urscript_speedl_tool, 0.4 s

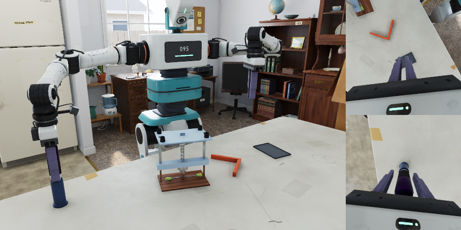R -390 421 765, -1 100 1, 44 1 -90, 66. L 342 264 1141, 0 100 0, -7 0 100, 12. Base. Camera 542, -1 29 96, 100 2 0

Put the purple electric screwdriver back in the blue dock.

speedl(in_tool([0.001, -0.002, -0.160, 0.00, 0.00, 0.00]), a=5) # right
rq_move(124) # right
speedl(in_tool([0.000, 0.000, 0.000, 0.00, 0.00, 0.00]), a=5) # left
rq_move(232) # left
set_base([0.000, 0.000, 0.000])
